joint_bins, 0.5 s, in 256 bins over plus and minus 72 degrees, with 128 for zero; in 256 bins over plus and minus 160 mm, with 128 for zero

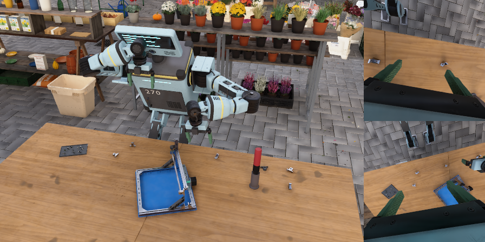R joints 143 11 -66 99 -62 112 -82, 365 -11 383, 0 -1 -100, 0 100 -1, 110. L joints 108 64 -80 129 87 -103 61, 375 304 94, -12 15 -98, 8 99 14, 110. Torso joints 355. Base. Camera 1898 658 1190, -81 -24 -53, -28 96 -2

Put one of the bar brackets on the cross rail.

128 128 128 128 128 128 128 255 144 117 106 129 120 125 131 255 129 128 128 128
